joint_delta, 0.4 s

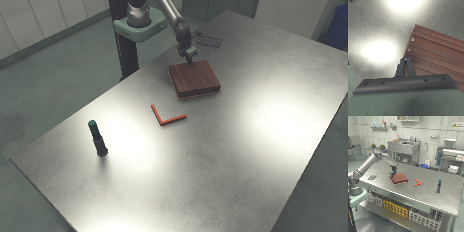R joints 39 41 26 94 1 52 -98, 569 -135 68, 4 30 -95, 98 -20 -2, 6. Torso joints 429. Base. Camera 1252 -1091 933, -42 51 -75, 77 64 0

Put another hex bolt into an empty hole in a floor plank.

R499503499500499497500505
